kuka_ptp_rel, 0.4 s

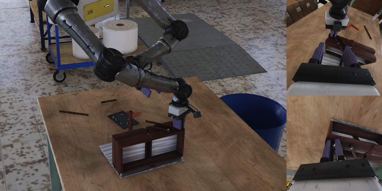R joints 59 11 -94 61 67 -67 -120, 552 -49 179, 0 0 -100, -9 -100 -1, 10. L joints 46 22 -109 113 -32 -83 -81, 392 -4 274, 90 -25 -36, -27 -96 0, 54. Torso joints 584. Base. Camera 1321 -1507 1174, -49 74 -46, 83 56 2

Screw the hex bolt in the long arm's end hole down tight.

R: PTP_REL {A1 1.56, A2 -0.03, A3 -3.24, A4 0.15, A5 2.44, A6 1.61, A7 -41.67}
R: GRIP(0.0)
